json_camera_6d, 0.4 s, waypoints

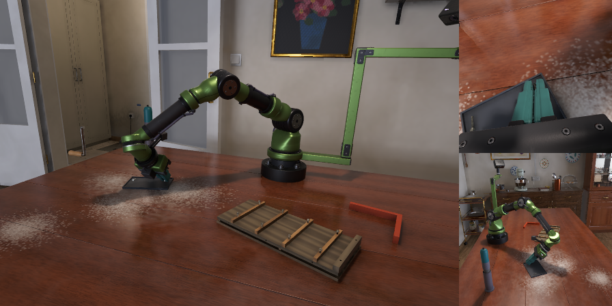R -222 81 961, 20 49 85, 95 11 -29, 6. Camera 371, 3 -96 -27
{"arm": {"position": [-0.222, 0.081, 0.961], "rotation": [0.242, -0.863, 0.443, 0.949, 0.115, -0.294], "gripper": 0.006}}

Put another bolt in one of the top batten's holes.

{"arm": {"position": [-0.112, 0.052, 0.863], "rotation": [-0.057, -0.801, 0.596, 0.935, -0.251, -0.249], "gripper": 0.000}}
